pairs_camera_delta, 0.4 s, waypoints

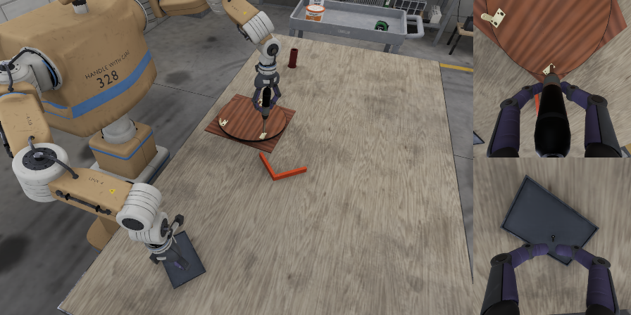R -171 289 831, 6 61 79, 88 34 -33, 9, tips 0 -13 130, 0 12 131. L 109 -189 1131, 3 72 69, 92 -29 27, 23, tips 0 20 146, 0 -20 146. Base. Camera 824, 1 -70 -71

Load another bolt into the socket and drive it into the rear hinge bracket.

R: position x=+0 y=+0 z=+0 grip=+1 index index_x=+0 index_y=+0 index_z=+0 | L: position x=+0 y=+4 z=+5 rotation rx=+0.1 ry=-0.1 rz=+0.1 grip=-15 thumb thumb_x=+0 thumb_y=-23 thumb_z=-10 index index_x=+0 index_y=+35 index_z=-18
